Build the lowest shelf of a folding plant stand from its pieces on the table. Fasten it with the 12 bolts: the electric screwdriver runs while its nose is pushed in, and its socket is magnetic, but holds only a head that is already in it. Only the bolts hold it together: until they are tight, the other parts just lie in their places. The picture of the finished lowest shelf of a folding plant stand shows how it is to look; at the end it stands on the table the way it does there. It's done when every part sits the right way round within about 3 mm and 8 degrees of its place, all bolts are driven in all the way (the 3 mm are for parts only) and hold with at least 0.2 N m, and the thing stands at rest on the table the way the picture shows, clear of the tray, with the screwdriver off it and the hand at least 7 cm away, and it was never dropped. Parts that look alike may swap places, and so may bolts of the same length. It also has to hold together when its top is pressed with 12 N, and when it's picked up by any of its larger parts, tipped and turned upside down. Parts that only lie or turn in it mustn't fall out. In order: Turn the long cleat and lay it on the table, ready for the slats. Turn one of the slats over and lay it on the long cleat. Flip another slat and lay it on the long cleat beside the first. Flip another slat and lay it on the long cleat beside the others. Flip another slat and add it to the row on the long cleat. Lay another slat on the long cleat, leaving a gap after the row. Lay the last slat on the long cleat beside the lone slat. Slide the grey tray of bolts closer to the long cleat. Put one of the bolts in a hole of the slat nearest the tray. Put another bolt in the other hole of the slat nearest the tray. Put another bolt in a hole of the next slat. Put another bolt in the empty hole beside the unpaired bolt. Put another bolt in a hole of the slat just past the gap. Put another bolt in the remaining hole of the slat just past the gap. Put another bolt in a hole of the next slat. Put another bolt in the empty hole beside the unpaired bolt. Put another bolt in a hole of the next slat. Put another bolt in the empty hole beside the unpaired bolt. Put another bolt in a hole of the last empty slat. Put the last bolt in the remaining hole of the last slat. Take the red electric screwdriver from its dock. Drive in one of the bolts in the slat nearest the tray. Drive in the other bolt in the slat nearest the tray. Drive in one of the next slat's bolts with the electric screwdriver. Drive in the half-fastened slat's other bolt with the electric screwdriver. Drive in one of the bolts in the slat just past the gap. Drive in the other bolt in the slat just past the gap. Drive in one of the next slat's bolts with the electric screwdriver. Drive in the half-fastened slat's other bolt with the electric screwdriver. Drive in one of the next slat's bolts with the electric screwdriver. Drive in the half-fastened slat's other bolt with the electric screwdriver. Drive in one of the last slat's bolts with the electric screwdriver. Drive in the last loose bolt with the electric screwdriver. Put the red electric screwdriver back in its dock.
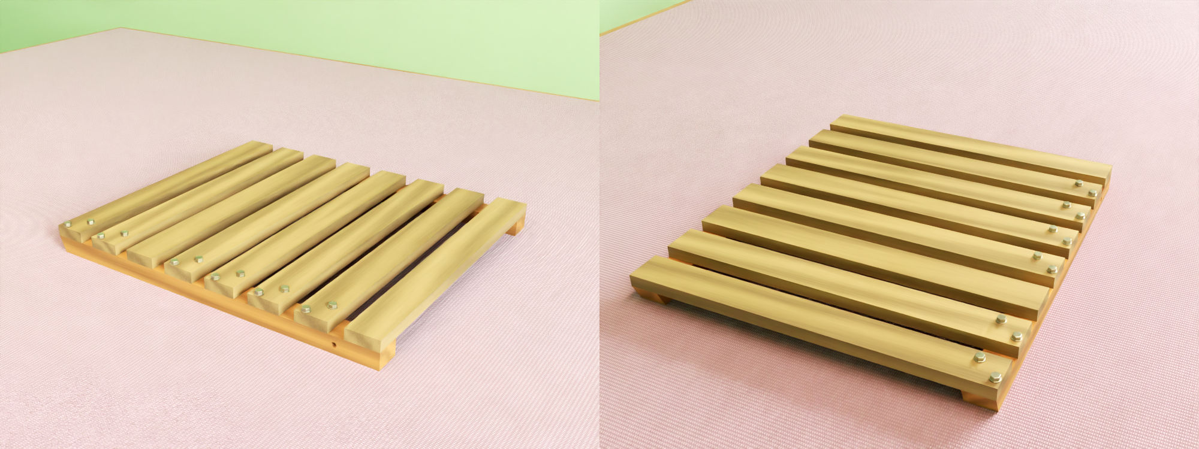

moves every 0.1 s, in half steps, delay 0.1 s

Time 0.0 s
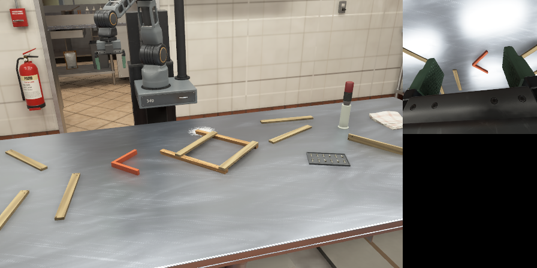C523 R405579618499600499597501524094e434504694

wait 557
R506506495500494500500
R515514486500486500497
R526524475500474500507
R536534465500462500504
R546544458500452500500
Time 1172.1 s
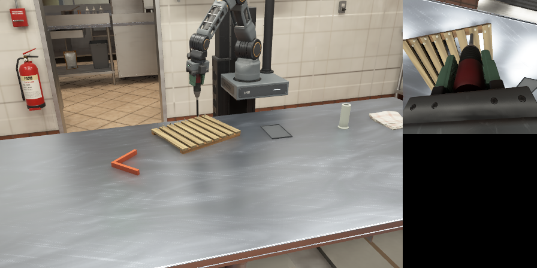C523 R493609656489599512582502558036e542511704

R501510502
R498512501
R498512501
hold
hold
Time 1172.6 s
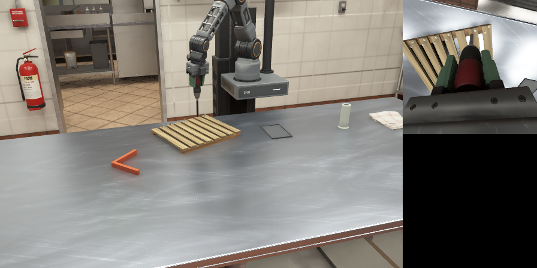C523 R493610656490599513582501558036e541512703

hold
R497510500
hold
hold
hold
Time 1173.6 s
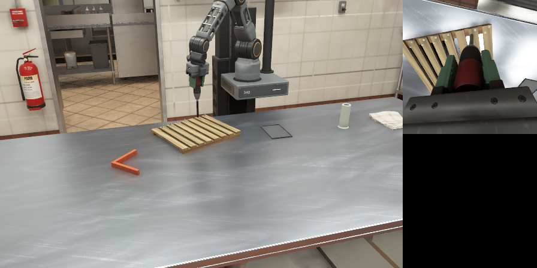C523 R493611656490599512582501558036e541512703

hold
hold
hold
R500508500
hold
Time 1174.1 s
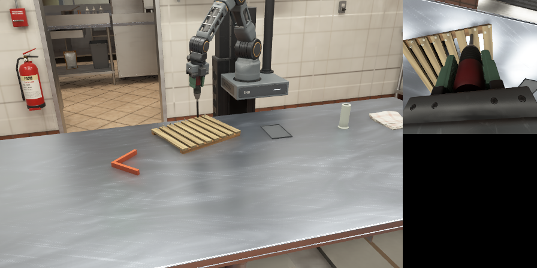C523 R493611656490599512582501558036e541512703

hold
hold
hold
R500508500
hold
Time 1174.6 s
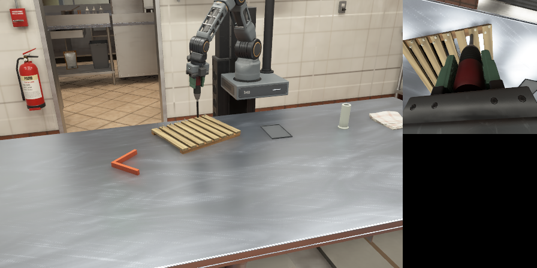C523 R493611656490599512582501558036e541512703

hold
hold
hold
hold
hold
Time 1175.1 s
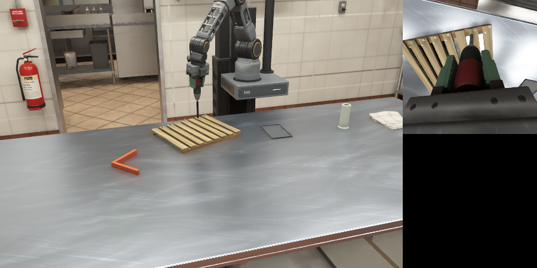C523 R493611656490599513582501558036e541512703

R500508500
hold
hold
hold
hold
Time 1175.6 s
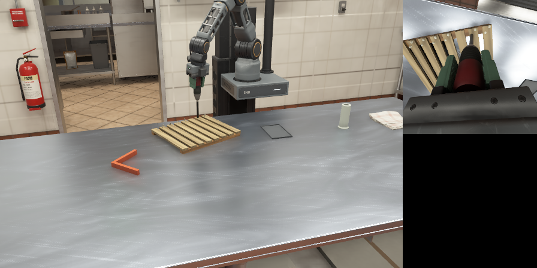C523 R493612656490599513582501558036e541512703

hold
R498508501
hold
hold
hold
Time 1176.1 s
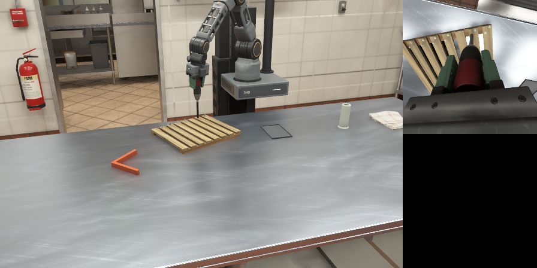C523 R493612656490599512582501558036e541512703

hold
hold
hold
hold
R500506500
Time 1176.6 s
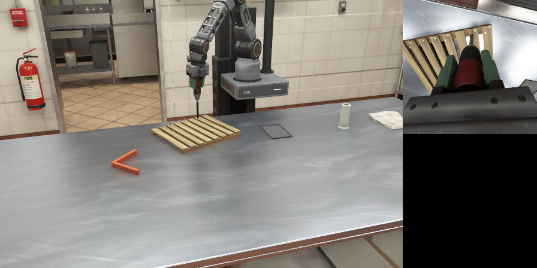C523 R493612656490599512582501558036e541512703

hold
hold
hold
hold
hold
